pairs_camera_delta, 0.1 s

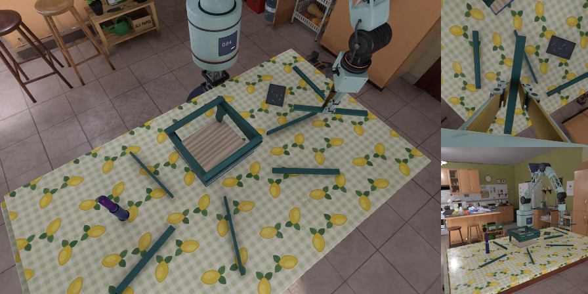R 454 -171 1037, 2 45 89, 12 -89 44, 25. Base. Camera 1050, 0 -50 -87

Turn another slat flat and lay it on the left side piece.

position x=-54 y=+2 z=-4 rotation rx=+1.0 ry=-3.0 rz=-4.0 grip=-25
